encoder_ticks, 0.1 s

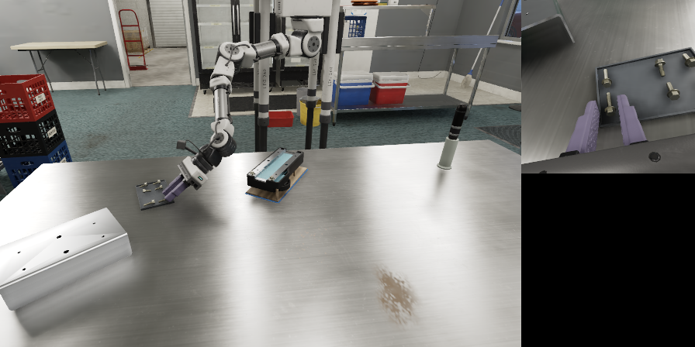R joints 66 88 -127 69 35 -56 -69, 774 -526 24, 28 -77 -58, -94 -34 0, 24. Torso joints 664. Base. Camera 1597 -342 520, -88 10 -47, 12 99 -1
2797,3054,601,2832,2451,1413,1267,24,664,0,0,2048

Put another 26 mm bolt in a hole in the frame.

2801,3022,623,2810,2418,1413,1259,24,672,0,0,2048
